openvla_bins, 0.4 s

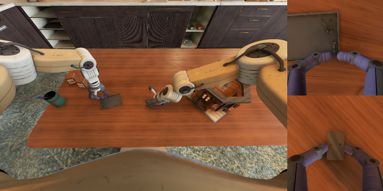R 45 42 641, -34 21 92, 71 -59 40, 27, tips 0 -21 145, 0 22 146. L -295 22 656, -12 59 80, -95 17 -27, 6, tips 0 12 130, 0 -11 130. Base. Head 0 55. Camera 585, 0 -57 -82

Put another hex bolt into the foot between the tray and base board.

128 134 138 127 129 127 24 128 128 128 128 128 128 128 128 128 128 128 128 12 128 128 128 128 128 128 128 128 128 128 128
